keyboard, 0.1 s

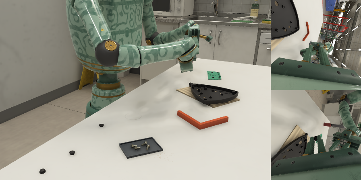R 212 311 1181, 13 50 86, -15 -84 52, 12. L 272 251 1220, -4 29 -96, -7 -96 -29, 23. Base. Camera 455, 0 34 94, 100 0 0

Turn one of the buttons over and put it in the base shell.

R> d10 r10 s13 i6 e1 j2 x11 L> a1 f4 s15 k4 e2 j2
